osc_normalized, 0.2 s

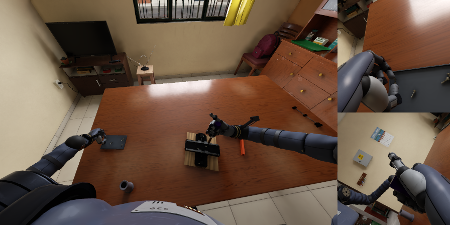R 400 -127 259, -74 62 25, 65 76 5, 0, tips 64 98 77, 21 33 76, 5 30 68, -11 28 63, -27 36 69. L 388 465 34, 10 -16 -98, -86 -51 0, 3, tips 17 -34 106, 18 -60 108, 6 -43 74, -10 -41 66, -22 -39 59. Base. Head 9 50. Camera 127 13 694, 63 10 -77, 16 -99 0

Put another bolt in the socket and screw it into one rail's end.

[0.000, 0.000, 0.000, 0.000, 0.000, 0.000, 1.00, 0.000, 0.000, 0.000, 0.000, 0.000, 0.000, 0.000, 0.000, 0.000, 0.000, 0.000, 0.000, 0.000, 0.000, 0.000, -0.073, -0.066, -0.012, -0.009, 0.000, 0.334, 0.94, 0.000, 0.000, 0.000, 0.000, 0.000, 0.000, 0.000, 0.000, 0.000, 0.000, 0.000, 0.000, 0.000, 0.000, 0.000, 0.000, 0.000, 0.000, 0.000, 0.000]
